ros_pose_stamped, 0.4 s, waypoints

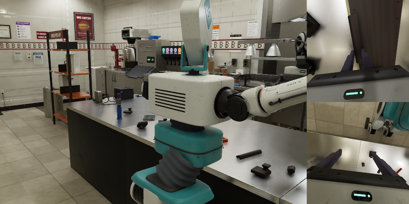R 279 -341 358, 0 0 -100, 0 100 0, 128. L 523 564 33, 0 0 -100, 33 -95 0, 28. Base. Camera -738 -707 588, 63 75 -20, 77 -64 0
right_pose: {position: {x: 0.2788, y: -0.3409, z: 0.3577}, orientation: {x: -0.001, y: 1.000, z: 0.001, w: 0.001}}
right_gripper: {position: 0.1280}
left_pose: {position: {x: 0.5230, y: 0.5636, z: 0.0329}, orientation: {x: -0.986, y: -0.165, z: 0.000, w: 0.001}}
left_gripper: {position: 0.0283}
base: {forward: 0.0000, left: 0.0000, turn_left: 0.000}

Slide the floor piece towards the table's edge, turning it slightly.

right_pose: {position: {x: 0.2859, y: -0.3496, z: 0.3472}, orientation: {x: 0.040, y: 0.999, z: 0.027, w: 0.008}}
left_pose: {position: {x: 0.5230, y: 0.5636, z: 0.0329}, orientation: {x: -0.986, y: -0.166, z: 0.000, w: 0.001}}
left_gripper: {position: 0.0183}
